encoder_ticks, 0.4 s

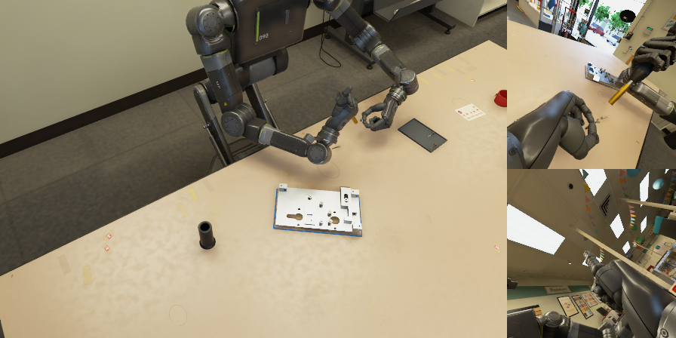R joints 31 0 -29 69 148 -83 -15, 379 50 262, -78 41 47, 62 56 54, 0, tips 67 94 79, 22 36 73, 5 31 69, -11 27 64, -28 39 74. L joints 17 42 -19 93 105 -65 1, 409 165 65, -42 -78 -47, -90 44 7, 0, tips 18 -38 107, 19 -52 108, 6 -43 69, -10 -41 61, -21 -40 55. Torso joints 272. Base. Camera 1072 -720 1057, -54 35 -77, 54 84 0
2397,2049,1714,2831,3729,1102,1881,0,67,94,79,22,36,73,5,31,69,-11,27,64,-28,39,74,2241,2527,1827,3101,3244,1313,2060,0,18,-38,107,19,-52,108,6,-43,69,-10,-41,61,-21,-40,55,272,0,0,2048

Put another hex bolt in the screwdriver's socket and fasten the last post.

2398,2049,1714,2831,3729,1101,1880,0,64,96,80,22,36,69,5,34,62,-12,29,59,-28,39,71,2134,2500,1872,3154,3274,1462,2124,0,18,-40,105,20,-50,107,6,-43,69,-10,-42,61,-21,-40,55,273,0,0,2048
